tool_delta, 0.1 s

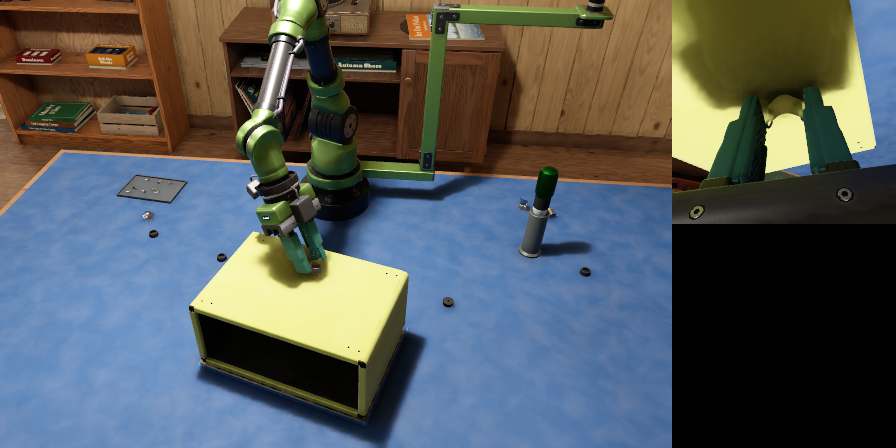R -54 644 739, 33 91 -25, 61 0 80, 30. Camera 814, -1 61 79, 100 1 0

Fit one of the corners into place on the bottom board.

R497500494501502499498
